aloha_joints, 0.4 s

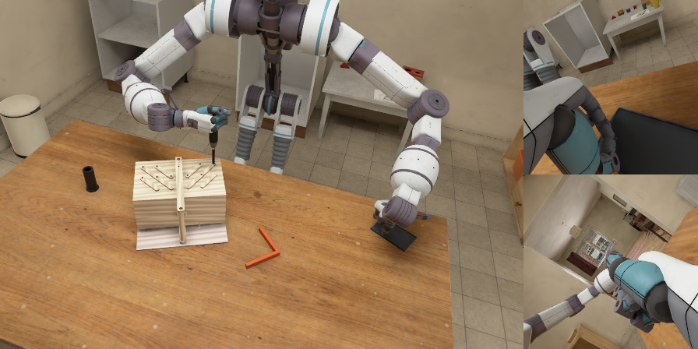R joints 42 47 -38 119 135 -56 14, 428 -17 364, -77 64 1, 64 77 1, 0, tips 70 123 96, 32 46 75, 7 44 71. L joints 41 68 -43 84 88 -106 -145, 429 602 19, -7 8 -99, 91 41 -3, 0, tips 24 -50 133, 28 -65 135, 9 -56 79. Torso joints 515. Base. Camera 1587 381 1150, -74 -17 -65, -29 95 8
[0.719, 1.188, -0.757, 1.464, 1.530, -1.854, -2.533, 0.00, 0.024, -0.050, 0.133, 0.028, -0.065, 0.135, 0.009, -0.056, 0.079, 0.726, 0.823, -0.657, 2.071, 2.363, -0.985, 0.249, 0.00, 0.070, 0.123, 0.096, 0.032, 0.046, 0.075, 0.007, 0.044, 0.071, 0.515, 0.000, 0.000, 0.000]

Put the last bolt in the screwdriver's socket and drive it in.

[0.724, 1.125, -0.714, 1.480, 1.584, -1.794, -2.333, 0.00, 0.025, -0.054, 0.131, 0.028, -0.063, 0.134, 0.009, -0.056, 0.079, 0.719, 0.819, -0.656, 2.064, 2.372, -0.987, 0.247, 0.00, 0.070, 0.123, 0.096, 0.032, 0.048, 0.074, 0.007, 0.047, 0.069, 0.515, 0.000, 0.000, 0.000]
